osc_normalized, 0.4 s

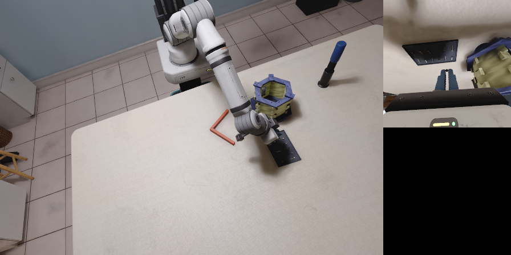R 665 252 85, -7 59 -80, -100 -6 5, 6. Base. Camera 1062 -42 937, -53 -2 -85, 23 96 -17

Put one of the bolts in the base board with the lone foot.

[-0.200, 0.102, 0.388, -0.718, 0.024, -0.093, 1.00, 0.000, 0.000, 0.000]
